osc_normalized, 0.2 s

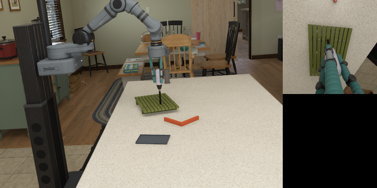R 634 -50 188, 0 0 -100, -45 -89 0, 33. Base. Camera 703 -1901 631, -9 96 -27, 99 7 -8

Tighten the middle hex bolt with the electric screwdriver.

[0.000, 0.000, 0.000, 0.000, 0.000, 0.000, 1.00, 0.000, 0.000, 0.000]
